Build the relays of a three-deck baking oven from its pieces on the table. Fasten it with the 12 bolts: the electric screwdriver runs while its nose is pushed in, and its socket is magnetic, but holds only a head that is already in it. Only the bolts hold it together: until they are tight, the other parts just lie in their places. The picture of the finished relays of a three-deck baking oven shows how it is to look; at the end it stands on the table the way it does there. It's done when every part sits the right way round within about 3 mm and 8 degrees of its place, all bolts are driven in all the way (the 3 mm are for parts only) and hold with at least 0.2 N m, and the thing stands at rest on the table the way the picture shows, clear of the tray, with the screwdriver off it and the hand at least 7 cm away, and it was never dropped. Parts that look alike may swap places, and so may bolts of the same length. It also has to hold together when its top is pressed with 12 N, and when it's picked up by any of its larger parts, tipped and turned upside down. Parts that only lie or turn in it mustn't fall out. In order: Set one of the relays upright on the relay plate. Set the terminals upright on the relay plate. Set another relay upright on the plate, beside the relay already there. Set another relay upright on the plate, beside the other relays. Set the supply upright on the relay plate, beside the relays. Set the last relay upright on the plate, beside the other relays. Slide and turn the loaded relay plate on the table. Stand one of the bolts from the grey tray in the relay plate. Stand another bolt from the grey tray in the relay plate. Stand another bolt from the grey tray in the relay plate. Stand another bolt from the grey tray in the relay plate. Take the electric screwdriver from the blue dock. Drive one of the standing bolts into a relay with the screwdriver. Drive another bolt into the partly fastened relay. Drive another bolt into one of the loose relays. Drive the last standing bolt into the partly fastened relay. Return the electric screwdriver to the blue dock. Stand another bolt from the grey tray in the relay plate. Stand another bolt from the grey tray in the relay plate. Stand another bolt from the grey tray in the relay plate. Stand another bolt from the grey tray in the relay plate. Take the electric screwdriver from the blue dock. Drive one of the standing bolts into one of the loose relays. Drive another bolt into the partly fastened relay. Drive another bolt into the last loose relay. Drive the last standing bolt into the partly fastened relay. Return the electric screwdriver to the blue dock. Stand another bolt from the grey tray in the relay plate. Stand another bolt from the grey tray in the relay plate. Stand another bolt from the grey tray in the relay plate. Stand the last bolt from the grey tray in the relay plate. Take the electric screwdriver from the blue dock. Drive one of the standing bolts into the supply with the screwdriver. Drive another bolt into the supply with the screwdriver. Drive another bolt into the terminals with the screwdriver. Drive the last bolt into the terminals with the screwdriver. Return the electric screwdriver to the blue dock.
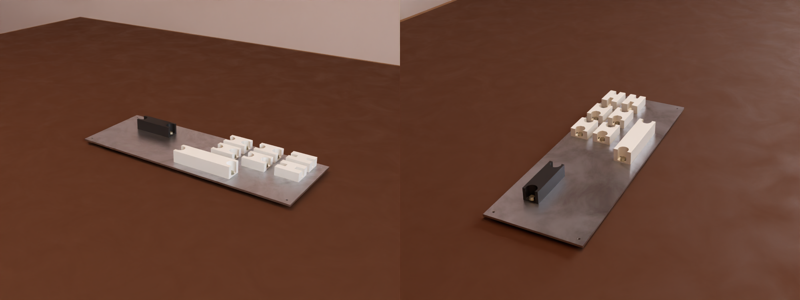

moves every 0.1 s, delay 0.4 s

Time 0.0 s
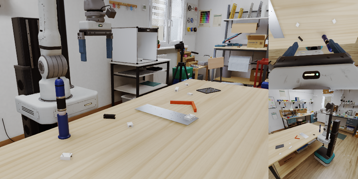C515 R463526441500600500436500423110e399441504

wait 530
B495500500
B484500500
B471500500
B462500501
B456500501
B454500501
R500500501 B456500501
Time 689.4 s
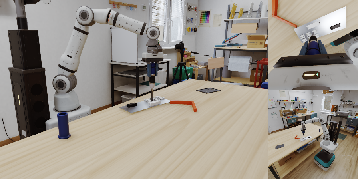C515 R523561539501600500407501462033e433480548

hold
R500504500
hold
hold
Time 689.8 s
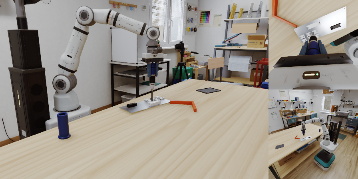C515 R523561539501600500407501462033e433480548

hold
hold
R500504500
hold
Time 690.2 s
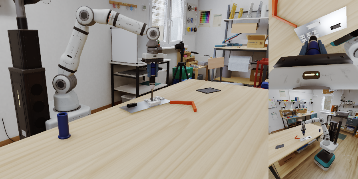C515 R523562539501600500407501462033e433480548

hold
hold
R500504500
hold
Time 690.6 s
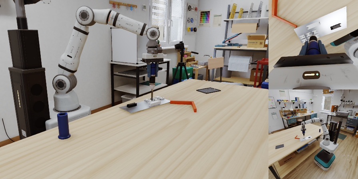C515 R523562539501600500407501462033e433480548

hold
hold
R500504500
hold
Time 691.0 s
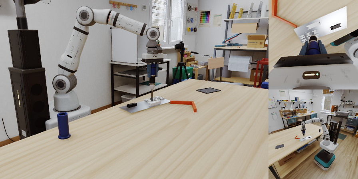C515 R523562539501600500407501462033e433480548

hold
hold
hold
R500504500
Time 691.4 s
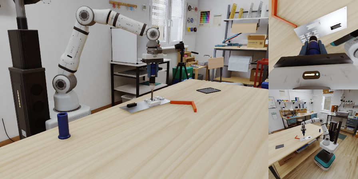C515 R523562539501600500407501462033e433480548

hold
hold
R500504500
hold
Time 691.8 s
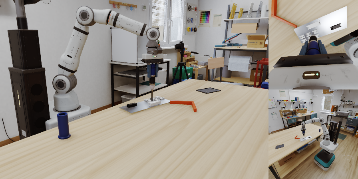C515 R523562539501600500407501462033e433480548

hold
hold
R500504500
hold
